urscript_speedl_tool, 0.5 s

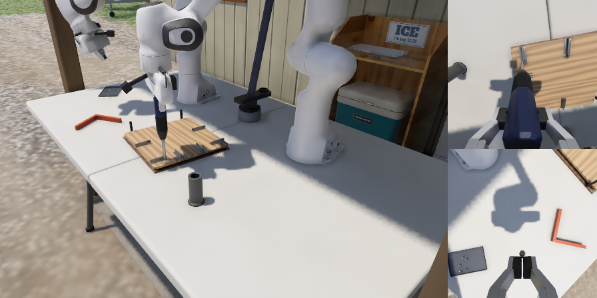R -526 348 1463, 46 89 -6, -13 0 -99, 2. L -194 369 954, -1 100 0, -40 0 92, 33. Camera 587, 0 48 88, 100 0 0

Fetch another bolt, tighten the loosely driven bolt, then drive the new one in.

speedl(in_tool([0.000, 0.000, 0.000, 0.00, 0.00, 0.00]), a=5) # right
rq_move(255) # right
speedl(in_tool([0.000, 0.000, 0.000, 0.00, 0.00, 0.00]), a=5) # left
rq_move(255) # left
